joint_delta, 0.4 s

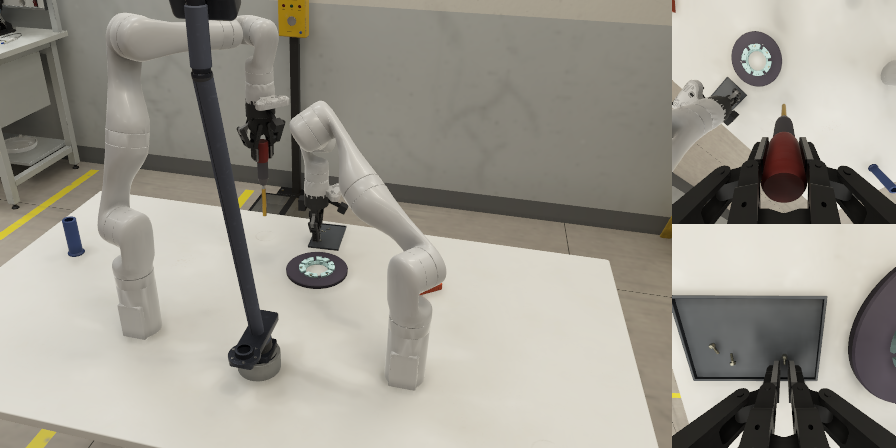R joints 50 61 36 66 -36 63 -100, 573 22 30, 0 0 -100, -100 -6 0, 9. L joints 19 14 -14 82 4 84 98, 420 129 354, 1 1 -100, -76 65 0, 34. Camera -1001 -411 991, 85 20 -49, 24 -97 2

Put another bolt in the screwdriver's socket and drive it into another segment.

R501502498503499495501501 L500500500499500502500490
